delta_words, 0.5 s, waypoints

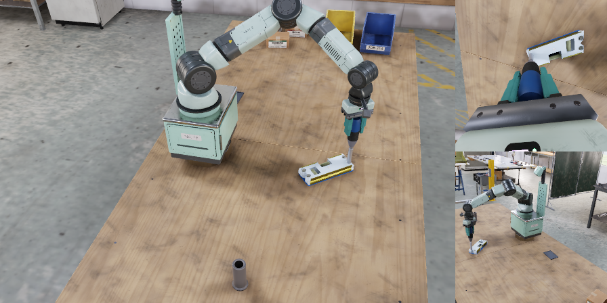R 390 1001 1272, 0 100 1, -97 0 -24, 38. Camera 1183, -3 65 76, 100 5 0

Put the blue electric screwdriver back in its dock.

R left 6 up 33 near 7 tipaway 0 close 38
